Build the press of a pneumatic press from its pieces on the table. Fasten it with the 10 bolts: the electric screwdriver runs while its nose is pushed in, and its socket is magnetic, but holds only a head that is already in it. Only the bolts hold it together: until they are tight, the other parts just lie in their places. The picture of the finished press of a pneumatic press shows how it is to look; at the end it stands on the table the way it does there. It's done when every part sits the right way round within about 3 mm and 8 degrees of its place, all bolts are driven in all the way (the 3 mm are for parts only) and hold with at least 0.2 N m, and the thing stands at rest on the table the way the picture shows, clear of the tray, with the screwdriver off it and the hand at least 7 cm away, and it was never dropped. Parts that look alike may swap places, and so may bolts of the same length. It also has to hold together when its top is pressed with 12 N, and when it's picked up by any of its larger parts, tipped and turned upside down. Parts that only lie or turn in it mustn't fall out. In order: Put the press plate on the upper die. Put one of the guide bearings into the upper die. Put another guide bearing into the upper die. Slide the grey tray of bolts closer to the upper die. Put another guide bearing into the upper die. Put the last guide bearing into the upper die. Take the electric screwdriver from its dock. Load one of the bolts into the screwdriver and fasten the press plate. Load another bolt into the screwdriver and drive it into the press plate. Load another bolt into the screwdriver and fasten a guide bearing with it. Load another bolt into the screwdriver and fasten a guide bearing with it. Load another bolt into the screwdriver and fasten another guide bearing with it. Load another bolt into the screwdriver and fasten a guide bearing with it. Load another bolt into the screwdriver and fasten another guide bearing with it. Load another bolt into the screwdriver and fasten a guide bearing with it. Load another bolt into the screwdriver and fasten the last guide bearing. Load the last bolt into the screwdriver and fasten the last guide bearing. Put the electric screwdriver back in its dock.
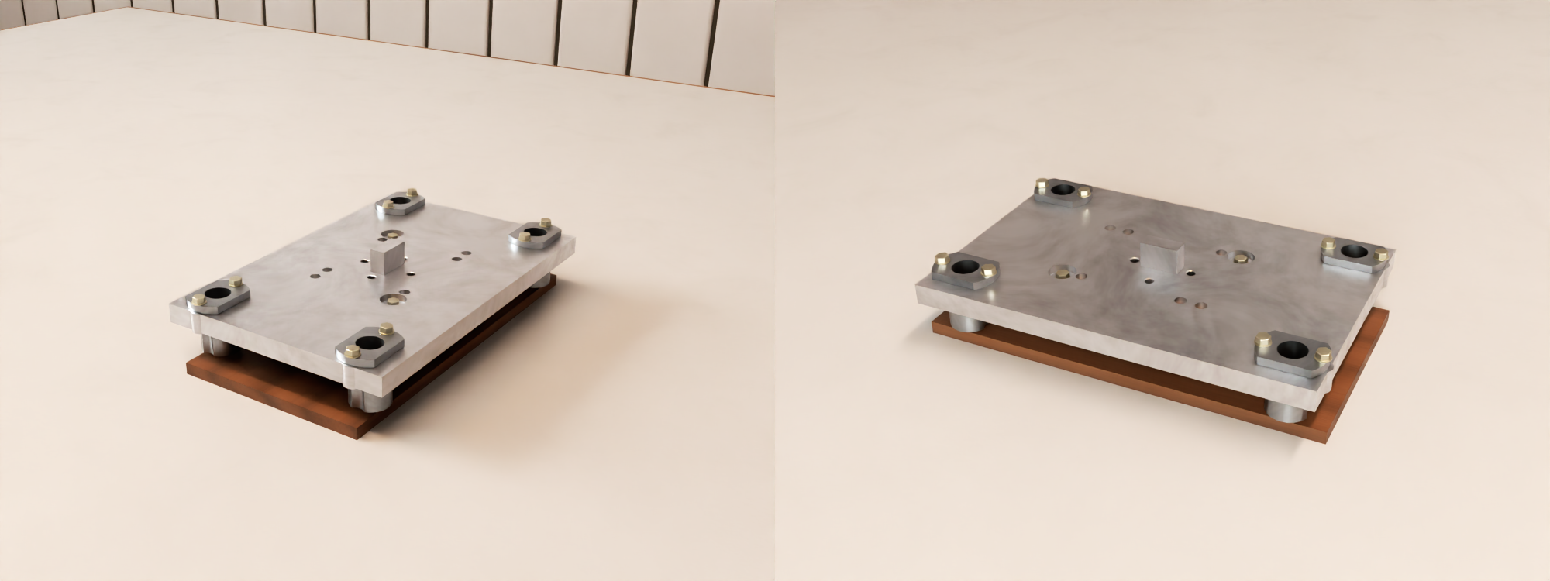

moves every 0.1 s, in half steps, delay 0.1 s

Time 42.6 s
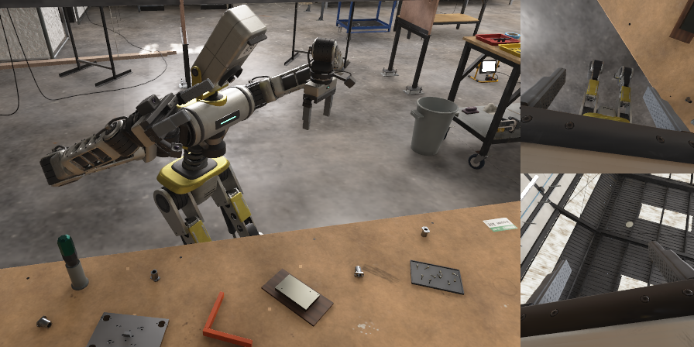C535 R477574414580448469520474595110e379642455 L546634521500600500439500421110e562612583

R557562475588484496500
R560574472592486500500
R556580470596492505500
R545582469596498508500e543492471
R536584477593502510500e539482477
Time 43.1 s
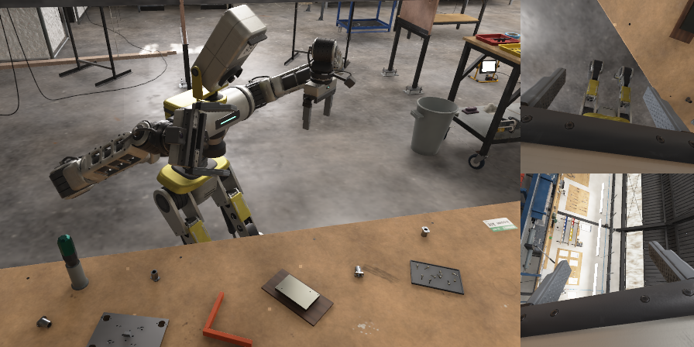C535 R492592406584483448510411544110e390643447 L546634521500600500439500421110e562611583

R525588486590508516500e537476482 Le499504498
R515594495588514520500
R501604502597522527500e538462486
R487618509597528533500
R466626506578532533500e511474498
